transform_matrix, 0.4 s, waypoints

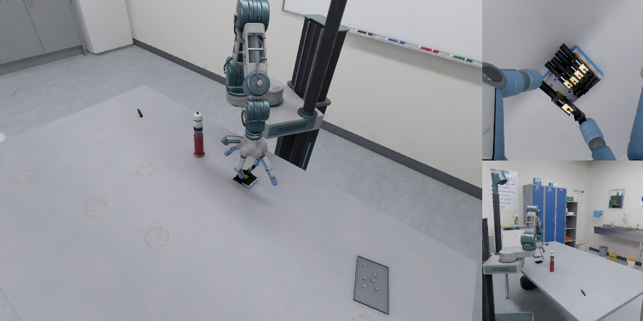R 286 337 79, -1 -1 -100, -87 -49 2, 67, tips 0 -43 157, 114 0 146, 0 43 157, -114 0 146. Base. Camera 633 988 785, -32 -67 -67, -93 37 7
matrix: 0.488 -0.873 -0.012 0.286 -0.873 -0.488 -0.010 0.337 0.003 0.015 -1.000 0.079; gripper: 0.067; thumb: 0.000 -0.043 0.157; index: 0.114 0.000 0.146; middle: 0.000 0.043 0.157; ring: -0.114 0.000 0.146
base: 0.000 0.000 0.000

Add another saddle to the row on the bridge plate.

matrix: 0.481 -0.877 -0.005 0.284 -0.877 -0.481 -0.001 0.344 -0.002 0.005 -1.000 0.051; gripper: 0.052; thumb: 0.000 -0.040 0.156; middle: 0.000 0.039 0.156
